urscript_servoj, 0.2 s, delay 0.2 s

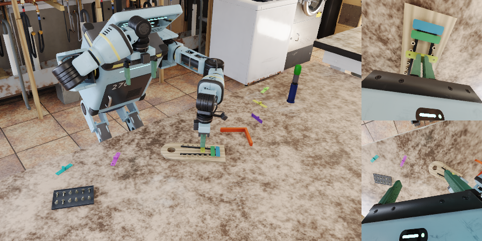R joints 143 28 -68 102 -63 115 -96, 417 -115 345, 0 -1 -100, 0 100 -1, 110. L joints 120 13 -90 68 87 -88 103, 612 68 56, 0 0 -100, 75 -66 0, 7. Torso joints 321. Base. Camera 1482 -771 915, -66 54 -53, 62 79 3
servoj([2.4941, 0.4804, -1.1819, 1.7844, -1.1069, 2.0122, -1.6688]) # right
rq_move(0) # right
servoj([2.0872, 0.2324, -1.5707, 1.1796, 1.5267, -1.5399, 1.7911]) # left
rq_move(239) # left
set_torso([0.321])
set_base([0.000, 0.000, 0.0000])

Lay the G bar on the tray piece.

servoj([2.0792, 0.2291, -1.5718, 1.1717, 1.5232, -1.5352, 1.7881]) # left
rq_move(255) # left
